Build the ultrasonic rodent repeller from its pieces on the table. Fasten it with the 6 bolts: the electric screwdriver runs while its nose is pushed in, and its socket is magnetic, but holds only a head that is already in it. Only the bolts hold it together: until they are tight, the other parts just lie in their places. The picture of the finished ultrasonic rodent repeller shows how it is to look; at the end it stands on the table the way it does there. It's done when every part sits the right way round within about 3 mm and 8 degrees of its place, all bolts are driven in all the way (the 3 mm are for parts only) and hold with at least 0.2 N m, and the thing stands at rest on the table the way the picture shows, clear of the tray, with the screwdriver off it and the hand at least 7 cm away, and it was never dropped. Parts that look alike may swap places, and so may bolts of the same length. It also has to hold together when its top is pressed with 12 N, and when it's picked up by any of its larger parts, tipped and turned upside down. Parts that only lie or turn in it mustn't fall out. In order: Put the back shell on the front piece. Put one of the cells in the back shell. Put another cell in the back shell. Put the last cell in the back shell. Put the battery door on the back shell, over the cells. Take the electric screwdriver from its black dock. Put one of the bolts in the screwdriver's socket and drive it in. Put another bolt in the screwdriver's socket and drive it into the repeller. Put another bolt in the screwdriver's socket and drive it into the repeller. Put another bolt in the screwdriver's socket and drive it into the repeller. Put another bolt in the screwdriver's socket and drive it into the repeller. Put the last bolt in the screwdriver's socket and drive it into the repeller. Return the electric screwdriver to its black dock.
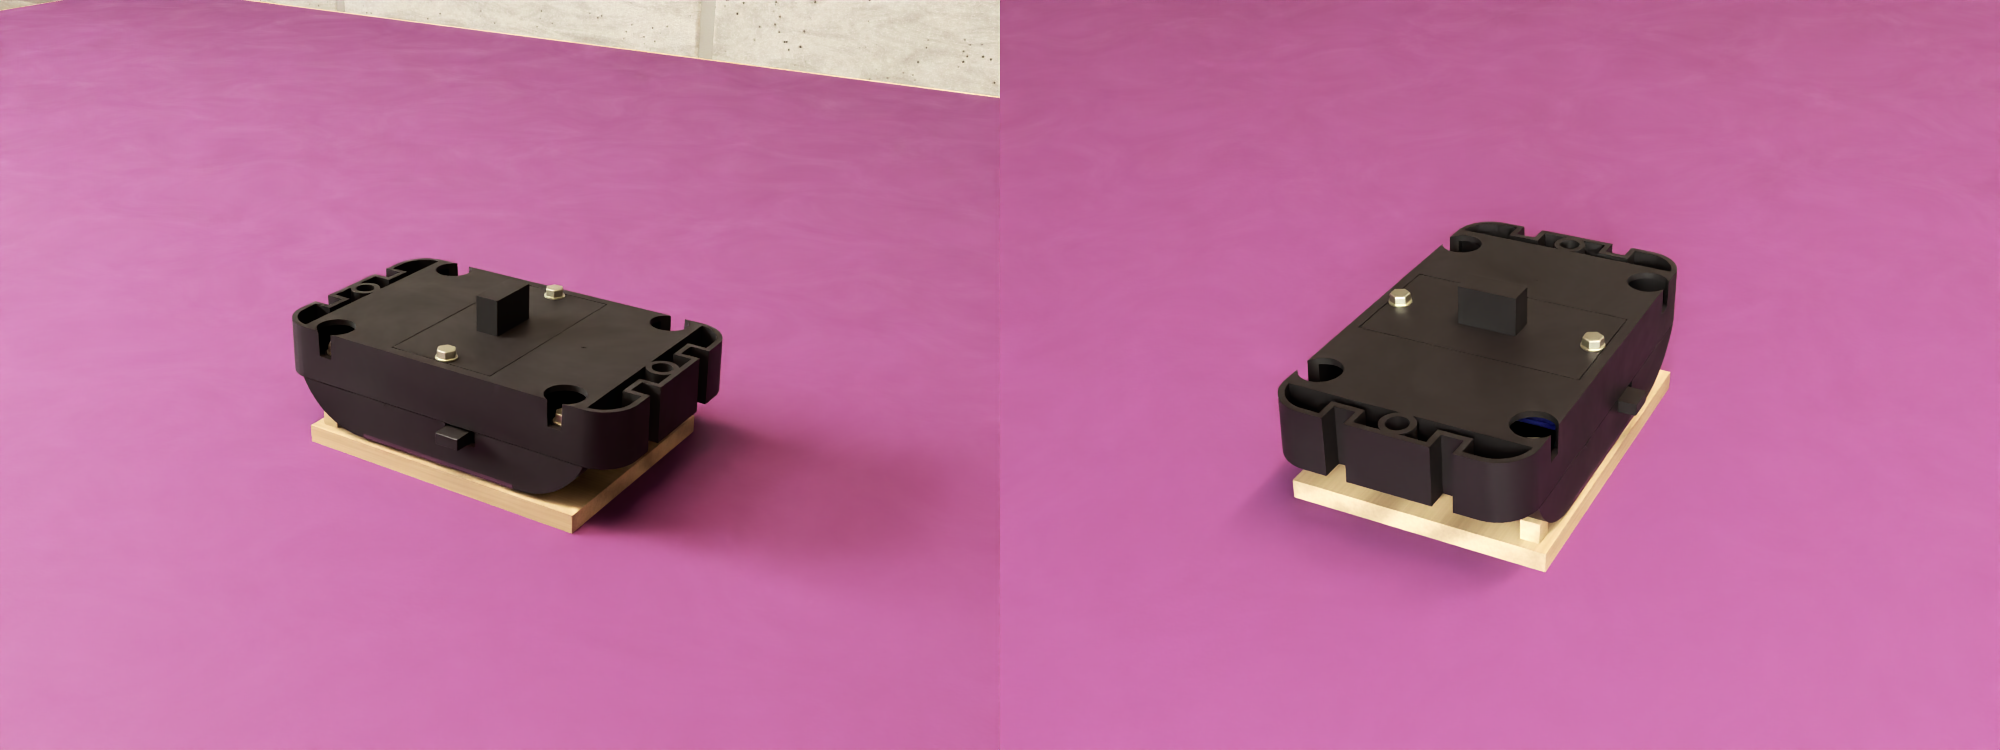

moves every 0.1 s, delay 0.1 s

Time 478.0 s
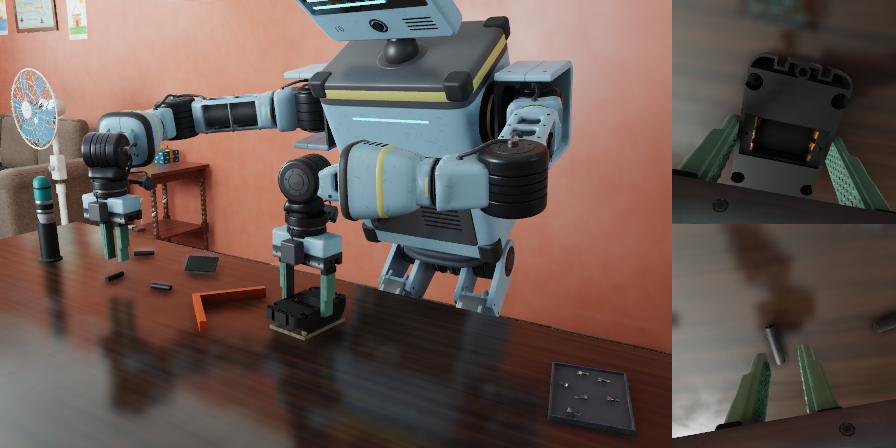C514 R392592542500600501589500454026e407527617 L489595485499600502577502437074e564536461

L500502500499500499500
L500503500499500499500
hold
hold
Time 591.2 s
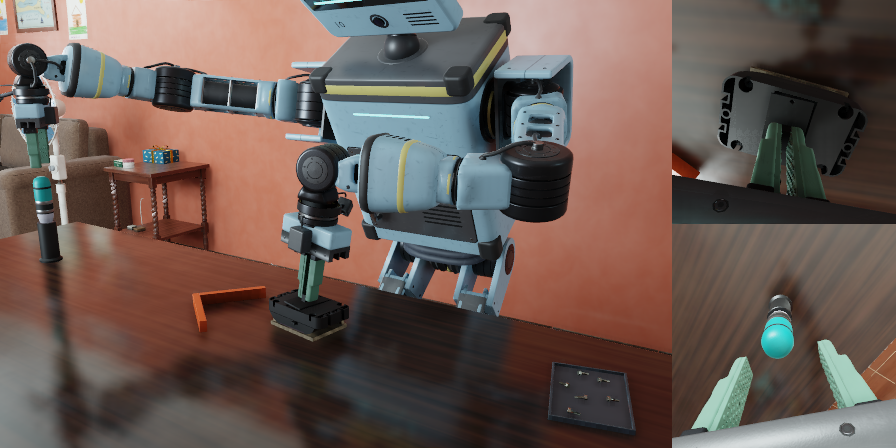C514 R341549578500600500481500598060e407510614 L490590484487599503572512432007e571537460

L500502501504501497500
L499501500504501497500
L500501500503500497500
L500501499
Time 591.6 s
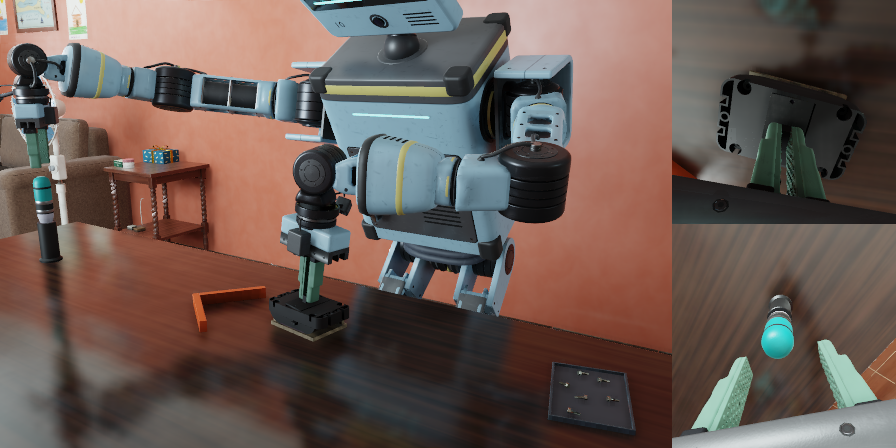C514 R341549578500600500481500598060e407510614 L490590485490599508571512431007e570537460

L501501498
L502501498
L502501498499500499500
L501501499497500497500
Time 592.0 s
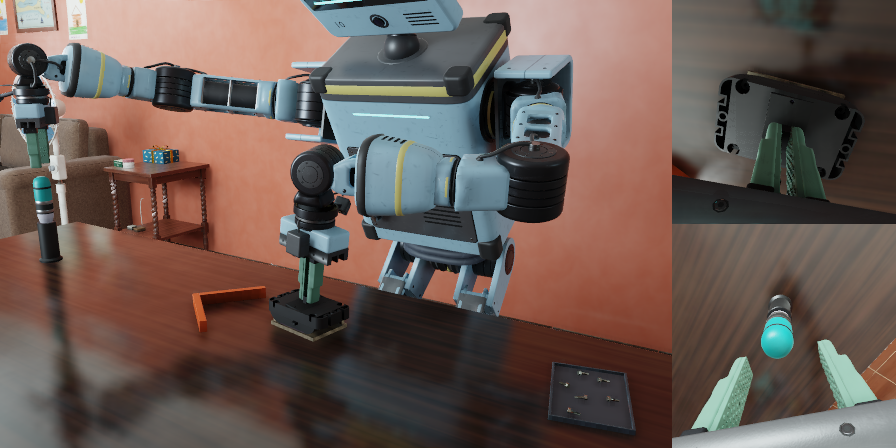C514 R341549578500600500481500598060e407510614 L490590484491599509572512431007e570537460

L501501499495500495500
L500502500494500494500
L499502501495500495500
L499502501498500497500
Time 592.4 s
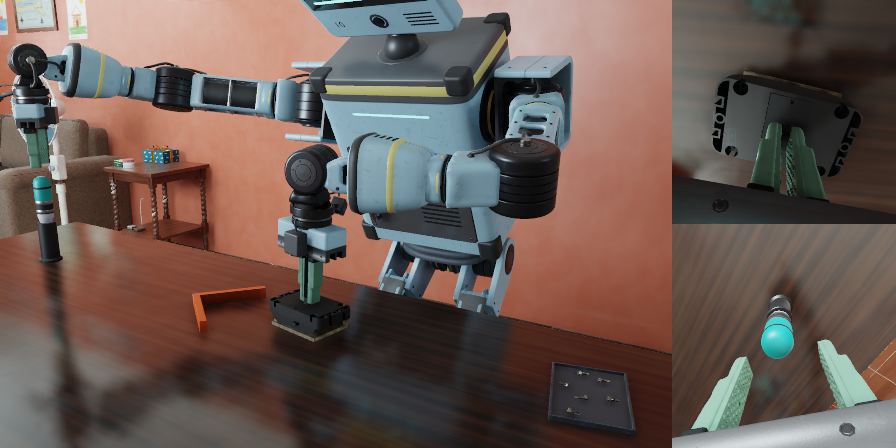C514 R341549578500600500481500598060e407510614 L491591484498600502572503431007e566536461

hold
L500503500
hold
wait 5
L500503500500500500517
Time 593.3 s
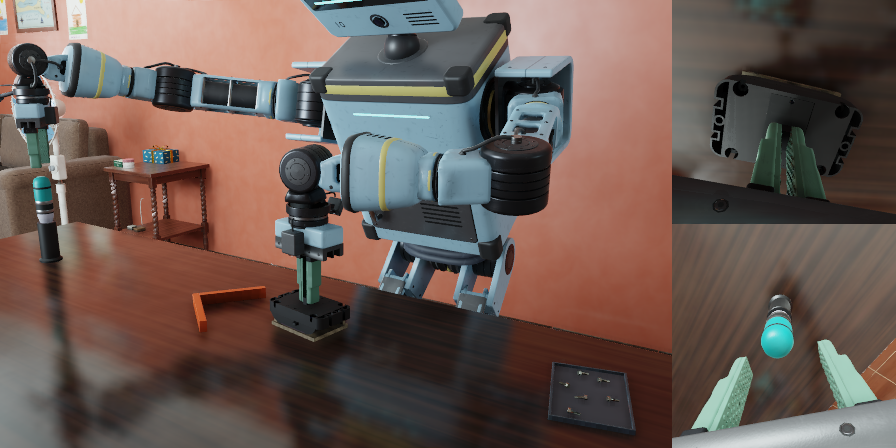C514 R341549578500600500481500598060e407510614 L490591484500600500572500431007e565535462

hold
hold
L500500501
hold
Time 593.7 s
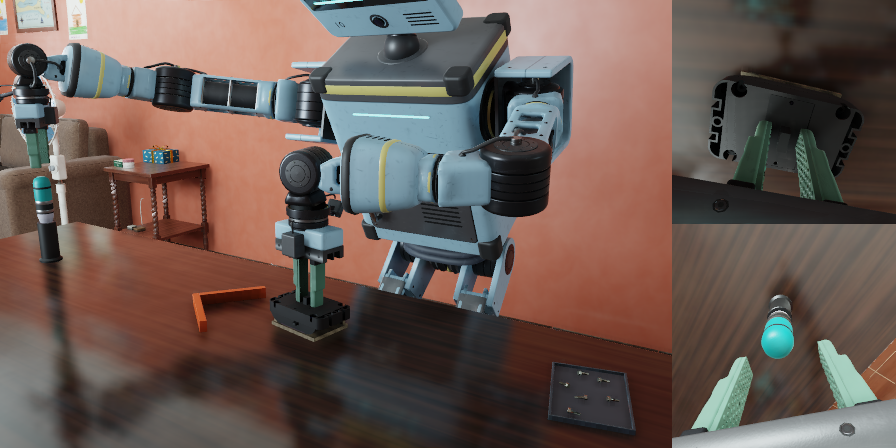C514 R341549578500600500481500598060e407510614 L491592484500600500572500431024e565536462

hold
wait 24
L500497500
L500488500
L504479498500498500493
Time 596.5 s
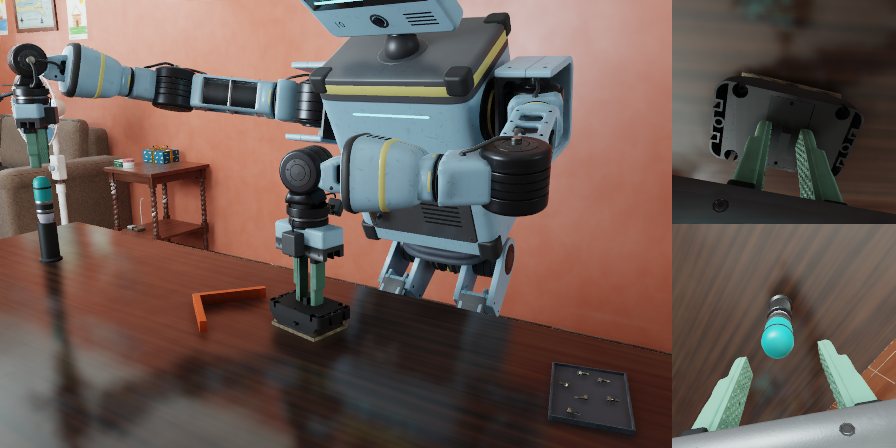C514 R341549578500600500481500598060e407510614 L491591484500600500572500431024e565535462

L519478491500490500500
L534482484500482499500
L538489482500476500500
L536495483501473500500
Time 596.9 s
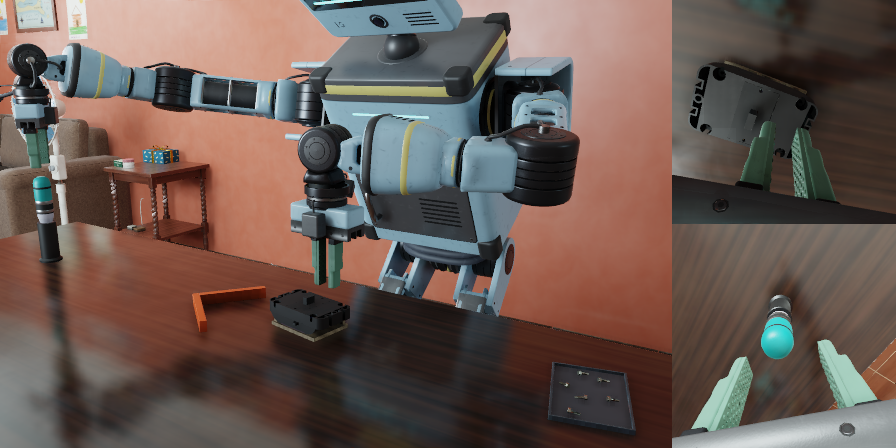C514 R341549578500600500481500598060e407510614 L500582479500600500584500445017e572531458

L538498482501471500500
L542498480500470499500
L545499478500470499500
L545500477500471500500
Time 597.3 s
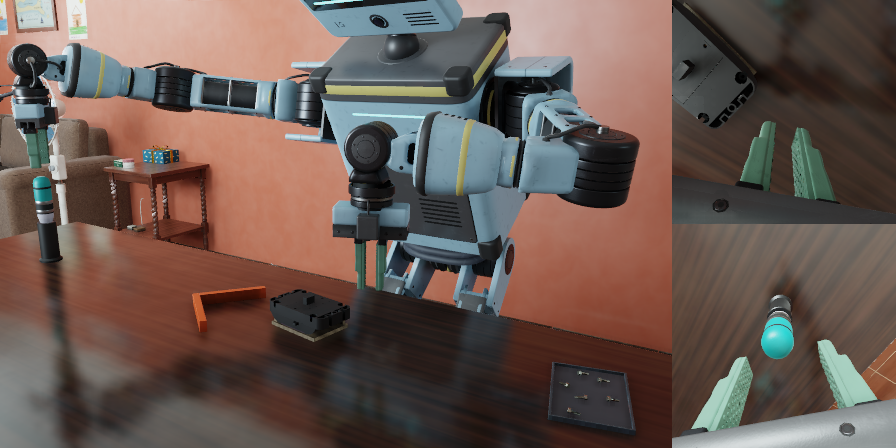C514 R341549578500600500481500598060e407510614 L517581471500600500599500486017e590531455

L546501477500471500500
L545501479500471500500
L546501479500470499500e547493510
L546501478500471499500
